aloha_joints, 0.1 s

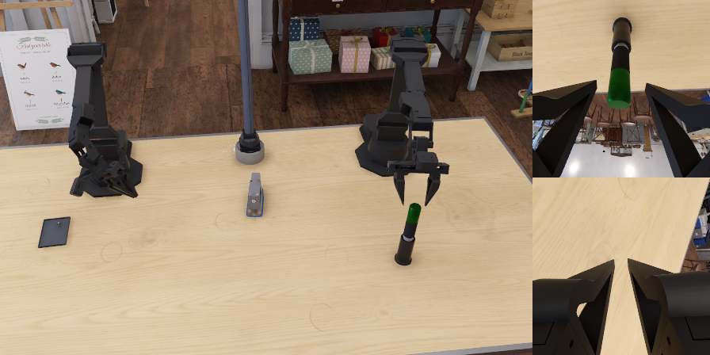R joints -2 -23 139 47 56 20, 321 -356 141, 27 60 -75, 63 48 61, 15. L joints 10 -2 102 0 51 1, 496 395 200, 48 -8 -87, 16 99 0, 56. Camera 1480 -94 1152, -76 8 -64, 10 99 0
[0.174, -0.041, 1.785, -0.008, 0.888, 0.012, 0.85, -0.039, -0.401, 2.432, 0.825, 0.983, 0.344, 0.23]

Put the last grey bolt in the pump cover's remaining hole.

[0.174, -0.041, 1.785, -0.008, 0.888, 0.012, 0.85, -0.140, -0.404, 2.424, 0.745, 1.020, 0.548, 0.23]
